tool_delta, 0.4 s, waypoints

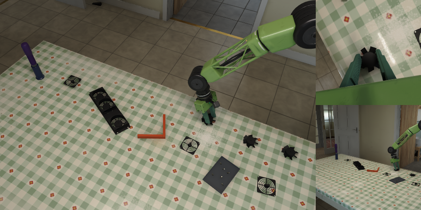R 263 1063 760, 32 90 -29, -67 0 -74, 40. Base. Camera 1084, 0 78 63, 100 0 0

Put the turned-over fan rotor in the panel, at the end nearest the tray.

R506502486500500500490 B500500500
